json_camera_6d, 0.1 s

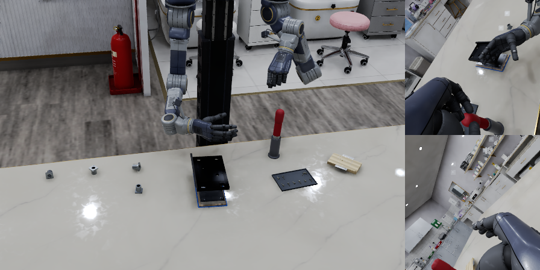R 100 -51 1774, 95 -24 19, 28 47 -84, 96, tips 15 -12 123, 21 105 124, 4 106 125, -12 107 122, -28 104 102. L 277 -190 1815, -2 82 57, 47 -49 73, 6, tips 18 -32 106, 18 -62 108, 7 -44 74, -10 -40 66, -21 -39 60. Base. Camera 1149, 2 -82 -57
{"right": {"position": [0.100, -0.051, 1.774], "rotation": [-0.108, -0.850, -0.515, 0.285, 0.470, -0.835], "gripper": 0.096, "thumb": [0.015, -0.012, 0.123], "index": [0.021, 0.105, 0.124], "middle": [0.004, 0.106, 0.125], "ring": [-0.012, 0.107, 0.122], "little": [-0.028, 0.104, 0.102]}, "left": {"position": [0.277, -0.190, 1.815], "rotation": [-0.883, -0.282, 0.376, 0.470, -0.491, 0.734], "gripper": 0.006, "thumb": [0.018, -0.032, 0.106], "index": [0.018, -0.062, 0.108], "middle": [0.007, -0.044, 0.074], "ring": [-0.010, -0.040, 0.066], "little": [-0.021, -0.039, 0.060]}, "base": [0.000, 0.000, 0.000]}

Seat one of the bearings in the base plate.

{"right": {"position": [0.099, -0.051, 1.774], "rotation": [-0.109, -0.849, -0.517, 0.284, 0.471, -0.835], "gripper": 0.096, "thumb": [0.015, -0.012, 0.123], "index": [0.021, 0.106, 0.124], "middle": [0.004, 0.106, 0.125], "ring": [-0.012, 0.107, 0.122], "little": [-0.029, 0.105, 0.102]}, "left": {"position": [0.276, -0.190, 1.815], "rotation": [-0.883, -0.281, 0.377, 0.470, -0.492, 0.733], "gripper": 0.006, "thumb": [0.018, -0.032, 0.106], "index": [0.018, -0.062, 0.108], "middle": [0.007, -0.044, 0.074], "ring": [-0.010, -0.040, 0.066], "little": [-0.022, -0.039, 0.060]}, "base": [-0.004, -0.057, 0.000]}
